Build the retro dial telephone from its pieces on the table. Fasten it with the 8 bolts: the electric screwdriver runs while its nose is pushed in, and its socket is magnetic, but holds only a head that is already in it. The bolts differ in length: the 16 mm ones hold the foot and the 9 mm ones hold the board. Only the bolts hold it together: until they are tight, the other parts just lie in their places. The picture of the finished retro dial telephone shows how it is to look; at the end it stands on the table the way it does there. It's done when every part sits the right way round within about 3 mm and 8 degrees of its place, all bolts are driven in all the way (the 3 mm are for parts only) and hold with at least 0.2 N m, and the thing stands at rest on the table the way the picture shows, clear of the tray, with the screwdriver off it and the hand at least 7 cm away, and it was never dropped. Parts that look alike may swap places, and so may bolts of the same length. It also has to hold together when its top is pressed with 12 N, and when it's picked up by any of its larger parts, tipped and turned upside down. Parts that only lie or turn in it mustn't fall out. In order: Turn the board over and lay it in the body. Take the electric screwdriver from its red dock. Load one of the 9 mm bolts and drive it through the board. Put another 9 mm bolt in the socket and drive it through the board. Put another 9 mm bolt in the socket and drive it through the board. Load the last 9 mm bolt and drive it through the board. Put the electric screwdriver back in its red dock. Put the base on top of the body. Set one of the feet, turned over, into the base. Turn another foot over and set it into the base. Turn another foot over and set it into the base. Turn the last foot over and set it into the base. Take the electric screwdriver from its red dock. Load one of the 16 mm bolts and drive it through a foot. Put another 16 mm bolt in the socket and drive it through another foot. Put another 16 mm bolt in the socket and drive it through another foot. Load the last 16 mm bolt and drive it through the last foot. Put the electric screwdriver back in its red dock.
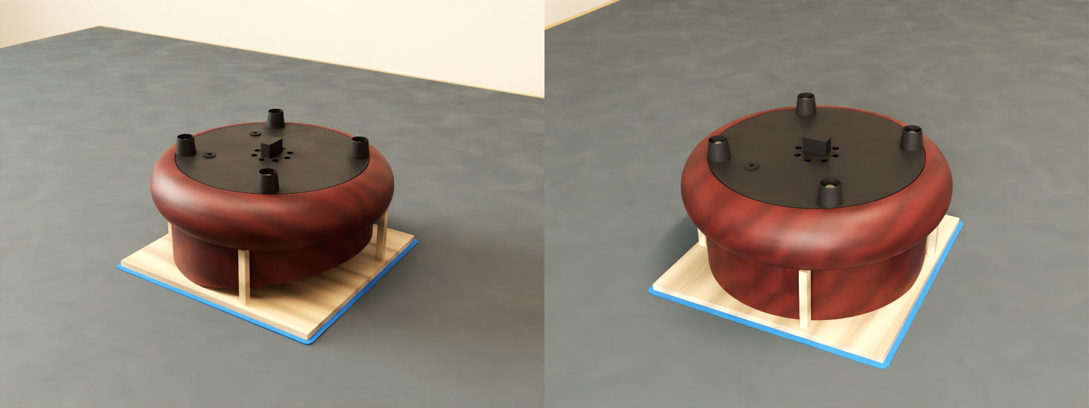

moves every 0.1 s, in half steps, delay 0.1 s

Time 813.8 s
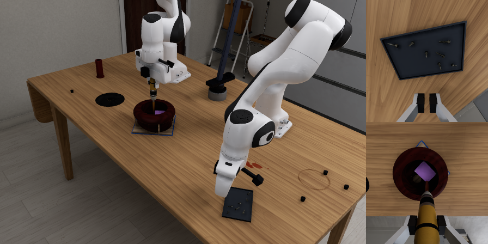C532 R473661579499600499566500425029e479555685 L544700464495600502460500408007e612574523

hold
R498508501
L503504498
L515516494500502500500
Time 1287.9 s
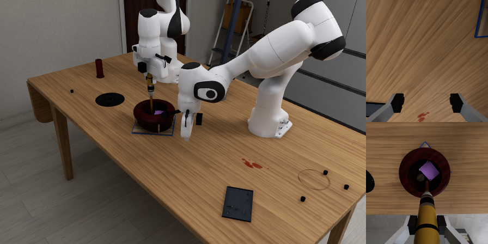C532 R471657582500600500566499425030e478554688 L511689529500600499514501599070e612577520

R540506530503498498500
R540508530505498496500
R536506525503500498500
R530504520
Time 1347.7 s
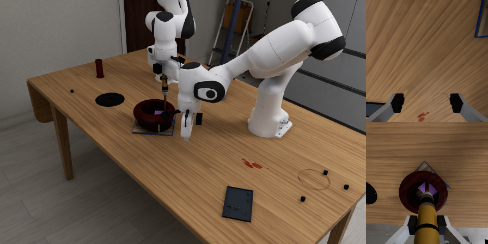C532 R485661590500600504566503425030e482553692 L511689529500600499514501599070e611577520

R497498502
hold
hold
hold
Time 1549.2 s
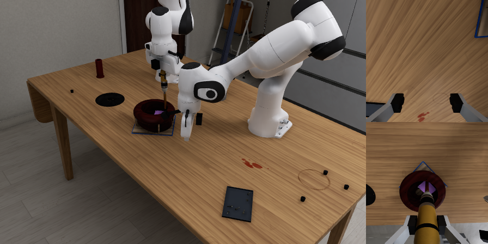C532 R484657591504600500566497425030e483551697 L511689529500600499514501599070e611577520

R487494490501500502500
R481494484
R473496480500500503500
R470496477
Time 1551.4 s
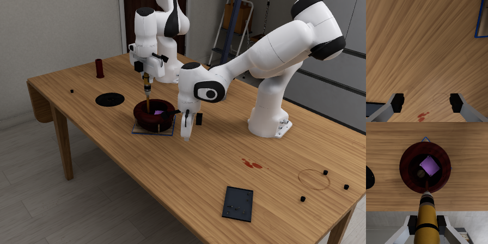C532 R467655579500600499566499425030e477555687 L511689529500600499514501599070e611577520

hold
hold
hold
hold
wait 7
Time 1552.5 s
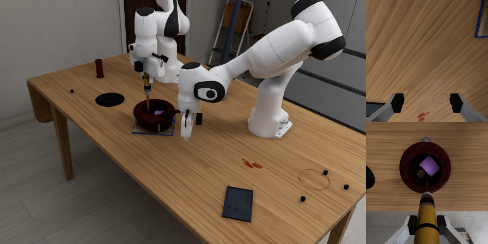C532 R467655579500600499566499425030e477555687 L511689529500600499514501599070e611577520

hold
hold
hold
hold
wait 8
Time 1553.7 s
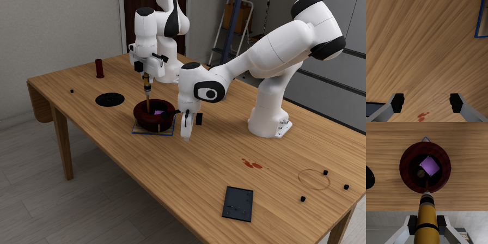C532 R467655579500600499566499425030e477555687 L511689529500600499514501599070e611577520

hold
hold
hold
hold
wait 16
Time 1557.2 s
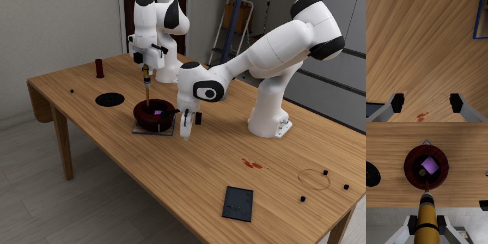C532 R466645580500600499566499425030e479553691 L510689531500600499514501599070e611576520

R458466564 L449474576
R445476581 L443472585
R445486586 L445474586
R441496589 L445476586
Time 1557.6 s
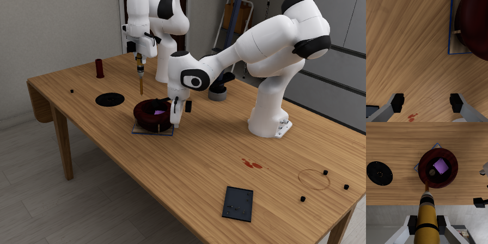C532 R457639594500600498566499425030e483550703 L499684546500600499513501599070e601575520

R441502589 L445476586
R441508589 L445478586
R441512589e528502547 L445482586
R443514588 L443490588
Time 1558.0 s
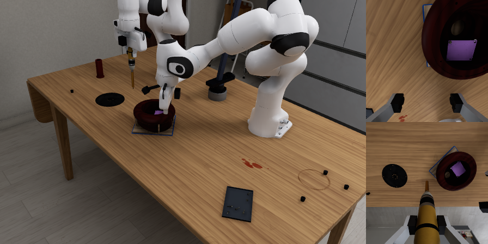C532 R445640613500600499566499425030e488550716 L488679565500600499513501599070e587574523

R446514585 L443498588
R454510572 L450510577
R464506555 L460524563
R477502532 L474532539
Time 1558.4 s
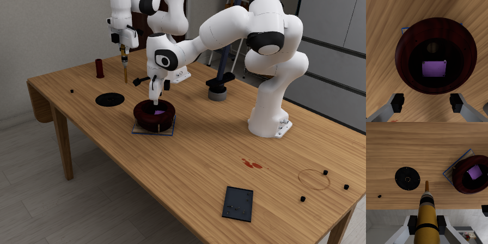C532 R435642629500600499566499425030e493551725 L477679582501600499513501599070e571576528

L489530518
R498498501 L497522502
hold
R500498500
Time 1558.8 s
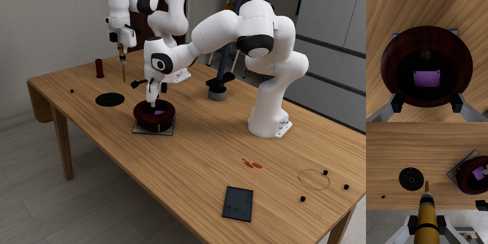C532 R433643632500600499566500425030e494551727 L474685586500600499514501599070e563579530

hold
hold
L500500500
hold
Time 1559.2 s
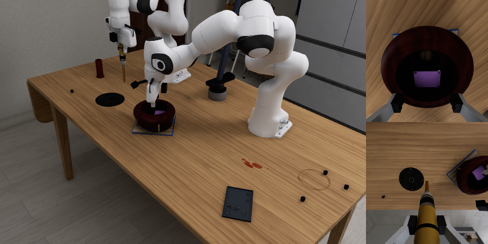C532 R433643632500600499566500425030e494551727 L474685586500600499514501599070e564579530

hold
hold
hold
hold
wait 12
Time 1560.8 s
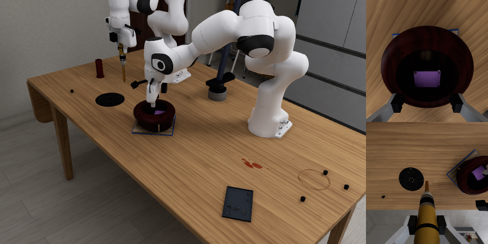C532 R433643632500600499566500425030e494551727 L474685586500600499514501599070e564579530

hold
hold
hold
hold
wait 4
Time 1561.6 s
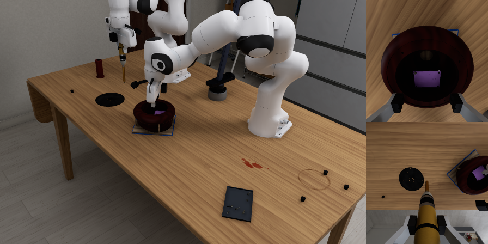C532 R433643632500600499566500425030e494551727 L474685586500600499514501599070e564579530

hold
hold
hold
hold
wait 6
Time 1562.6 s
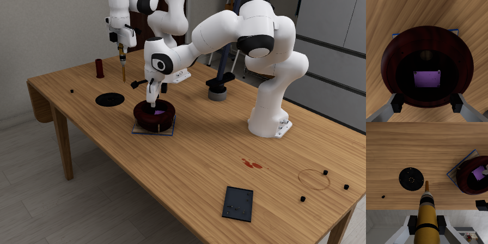C532 R433643632500600499566500425030e494551727 L474685586500600499514501599070e564579530

hold
hold
hold
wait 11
L500506500
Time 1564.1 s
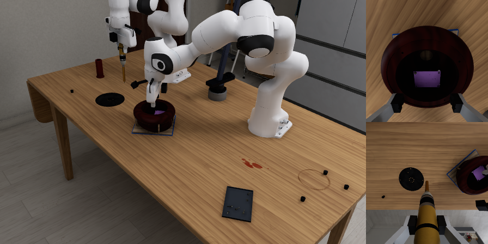C532 R433643632500600499566500425030e494551727 L474685586500600499514501599070e564579530

L500518500
L500526500
L500528500
L500530500
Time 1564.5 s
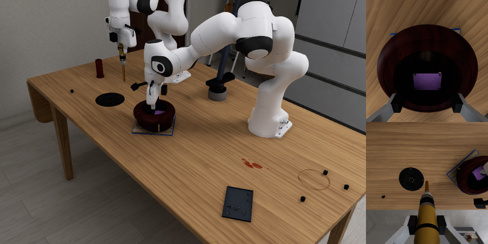C532 R433643632500600499566500425030e494551727 L474688586500600499513500599070e562580530

L500530500
L501526502
L501522502e492516493
L500518500
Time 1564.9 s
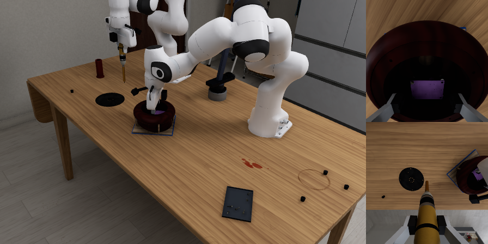C532 R433643632500600499566500425030e494551727 L474693586500600499514501599070e559583529

L500516500
L501514502
L500516500
L500512500
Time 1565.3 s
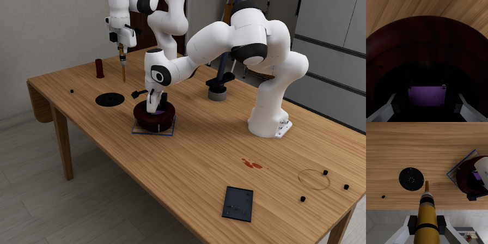C532 R433643632500600499566500425030e494551727 L475698586500600500514500599070e558585528

L500506500
hold
hold
hold
hold
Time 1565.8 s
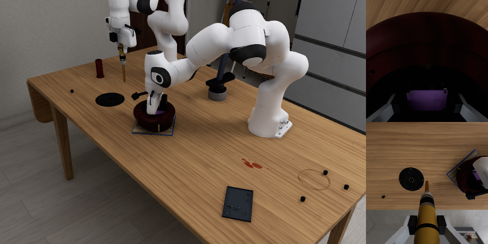C532 R433643632500600499566500425030e494551727 L474699586500600499514501599070e557586528

hold
hold
hold
hold
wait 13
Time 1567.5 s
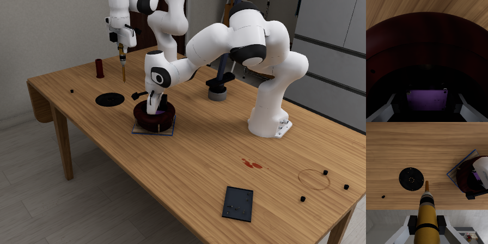C532 R433643632500600499566500425030e494551727 L474699586500600499514501599070e557586528

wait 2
L500502500
L500504500
L500506500
L498506501
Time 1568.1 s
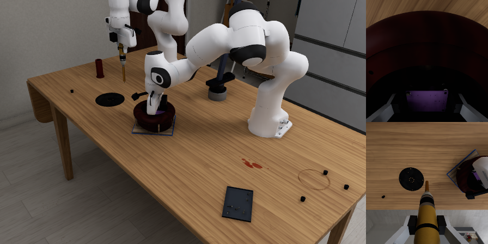C532 R433643632500600499566500425030e494551727 L475700586500600499514501599070e557586528

L498504501
hold
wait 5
L500502500
hold
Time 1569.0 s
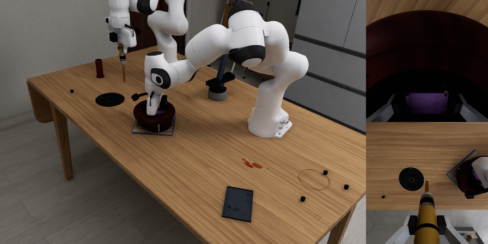C532 R433643632500600499566500425030e494551727 L474700586500600499514501599070e556587528

L500502500
hold
L502502499
hold
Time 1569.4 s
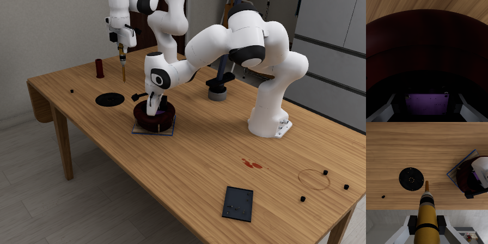C532 R433643632500600499566500425030e494551727 L474701586500600499514501599070e556587528

L500502500
hold
hold
hold
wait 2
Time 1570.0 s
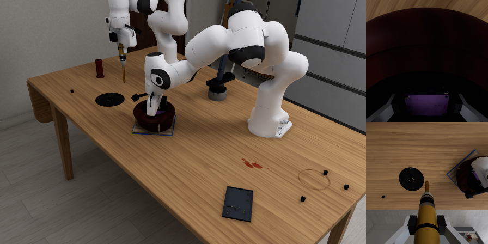C532 R433643632500600499566500425030e494551727 L474701586500600499514501599070e556587528

hold
hold
hold
hold
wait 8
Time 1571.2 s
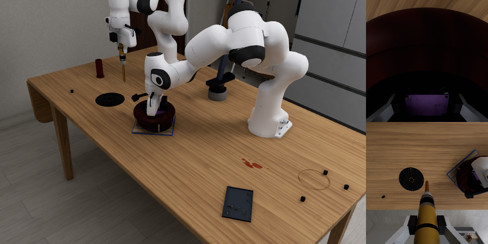C532 R433643632500600499566500425030e494551727 L474701586500600499514501599070e556587528

hold
hold
hold
hold
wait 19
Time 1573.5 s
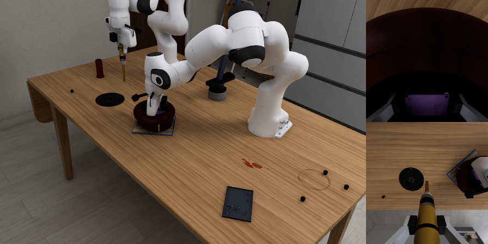C532 R433643632500600499566500425030e494551727 L474701586500600499514501599070e556587528

L500500500500500500460
L500500500500500500460
L500500500500500500460
L500500500500498500460
L500500500500498500490
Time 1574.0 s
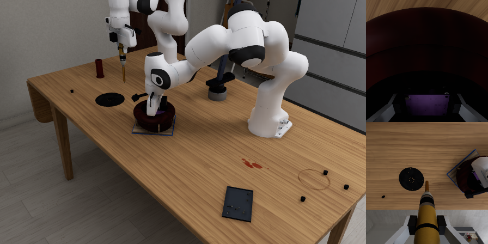C532 R433643632500600499566500425030e494551727 L474701586500600499514501599067e556587528

L500500500500498500460
L500500500500500500460
L500500500500500500460
hold
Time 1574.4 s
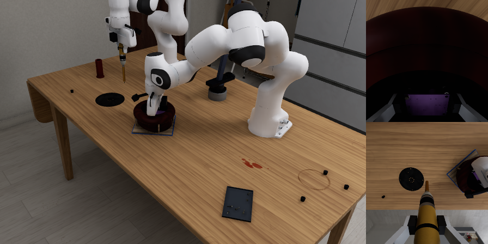C532 R433643632500600499566500425030e494551727 L475701586500600499514501599067e556587528

hold
hold
hold
hold
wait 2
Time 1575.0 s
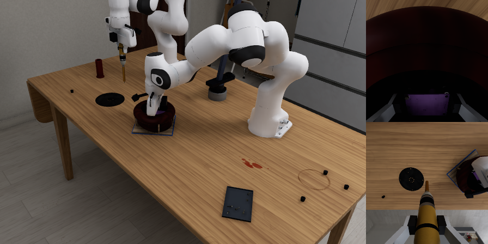C532 R433643632500600499566500425030e494551727 L475701586500600499514501599067e556587528

hold
hold
hold
hold
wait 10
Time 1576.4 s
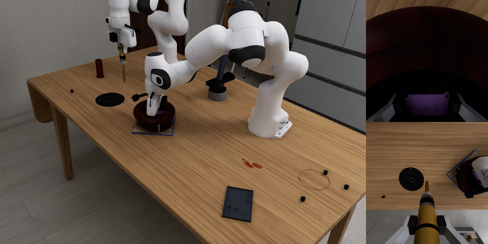C532 R433643632500600499566500425030e494551727 L475701586500600499514501599067e556587528

hold
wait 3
L498500501500496500500
hold
L497500500500496500500
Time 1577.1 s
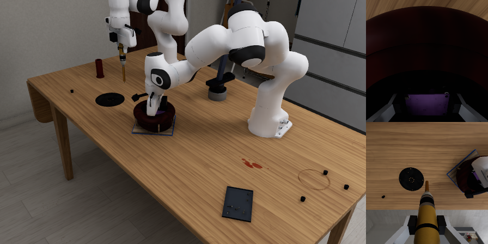C532 R433643632500600499566500425030e494551727 L475701586500600499514501599067e556587528

L497500500500496500500
hold
L498500501500494500500
hold
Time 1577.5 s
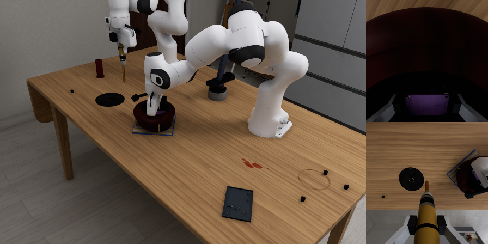C532 R433643632500600499566500425030e494551727 L474701586500600499513501599067e556587529

hold
hold
hold
hold
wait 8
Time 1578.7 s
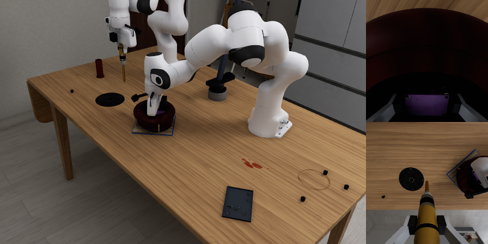C532 R433643632500600499566500425030e494551727 L474701586500600499511501599067e556587529

hold
hold
hold
hold
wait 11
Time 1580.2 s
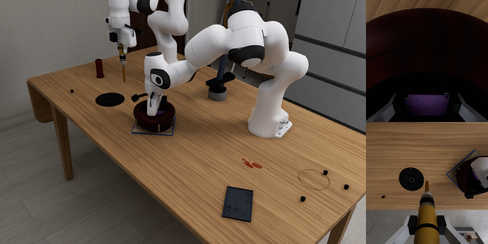C532 R433643632500600499566500425030e494551727 L474701586500600499511501599067e556587529

hold
hold
hold
hold
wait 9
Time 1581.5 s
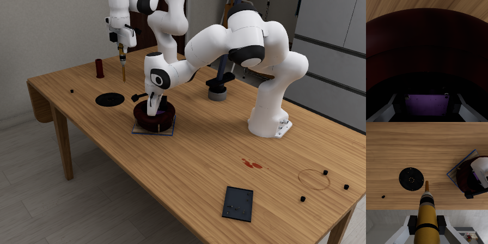C532 R433643632500600499566500425030e494551727 L474701586500600499511501599067e556587529

hold
hold
hold
hold
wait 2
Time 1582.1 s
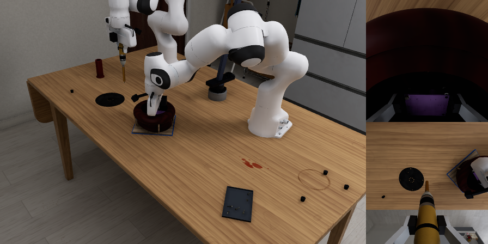C532 R433643632500600499566500425030e494551727 L474701586500600499511501599067e556587529

hold
hold
hold
hold
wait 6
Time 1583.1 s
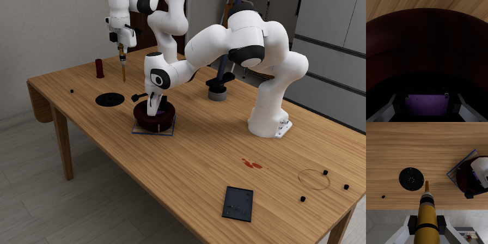C532 R433643632500600499566500425030e494551727 L474701586500600499511501599067e556587529

hold
L500500500501496502500
hold
L497500500500494500500
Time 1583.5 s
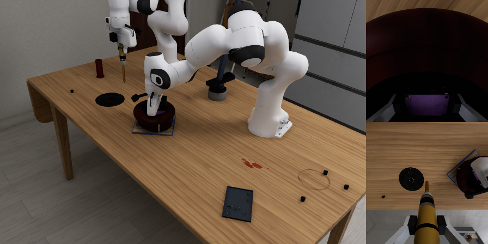C532 R433643632500600499566500425030e494551727 L474701586500600499511501599067e556587529

hold
L497500500500494500500
L497500500500494500500
hold
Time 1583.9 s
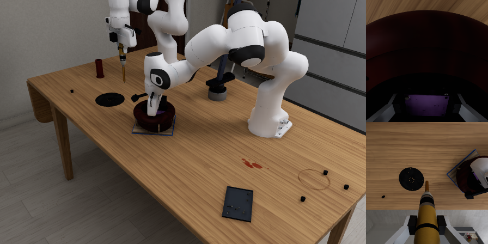C532 R433643632500600499566500425030e494551727 L474701586500600500509500600067e556587529

L500502500500496500500
hold
hold
hold
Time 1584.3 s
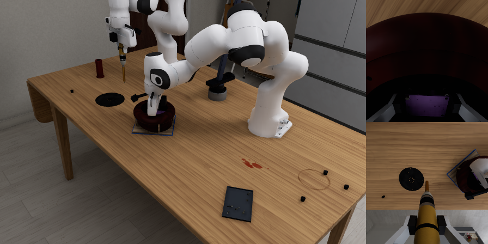C532 R433643632500600499566500425030e494551727 L474701586500600500508500600067e556587529

hold
hold
hold
hold
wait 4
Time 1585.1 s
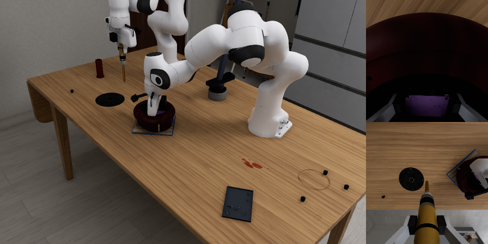C532 R433643632500600499566500425030e494551727 L474701586500600500508500600067e556587529

hold
hold
hold
hold
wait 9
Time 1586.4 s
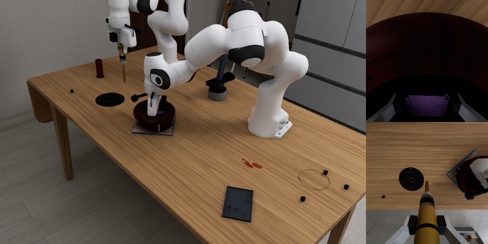C532 R433643632500600499566500425030e494551727 L474701586500600500508500600067e556587529

hold
hold
hold
hold
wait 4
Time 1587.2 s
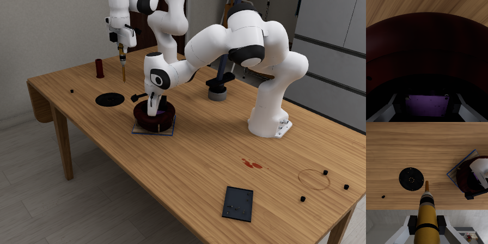C532 R433643632500600499566500425030e494551727 L474701586500600500508500600067e556587529

hold
hold
hold
hold
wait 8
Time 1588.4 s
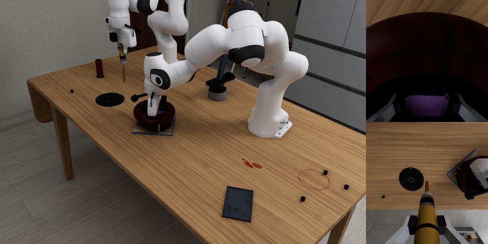C532 R433643632500600499566500425030e494551727 L474701586500600500508500600067e556587529

hold
hold
hold
hold
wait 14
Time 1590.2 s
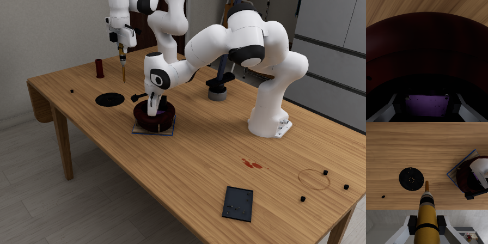C532 R433643632500600499566500425030e494551727 L474701586500600500508500600067e556587529

hold
hold
hold
hold
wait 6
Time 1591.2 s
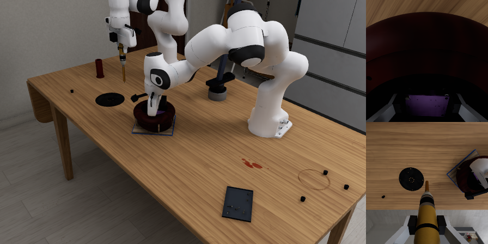C532 R433643632500600499566500425030e494551727 L474701586500600500508500600067e556587529

hold
hold
hold
hold
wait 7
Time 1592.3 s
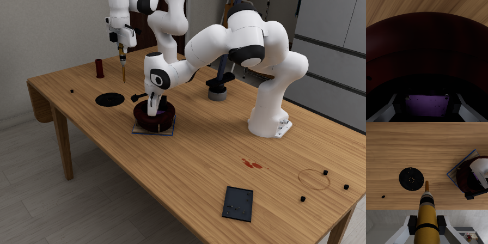C532 R433643632500600499566500425030e494551727 L474701586500600500508500600067e556587529

hold
hold
hold
hold
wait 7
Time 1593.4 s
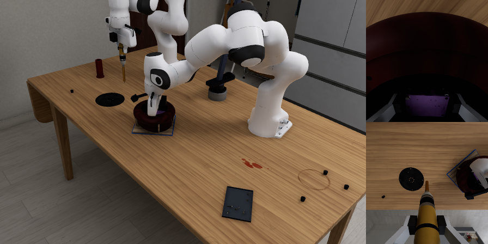C532 R433643632500600499566500425030e494551727 L474701586500600500508500600067e556587529

hold
hold
hold
hold
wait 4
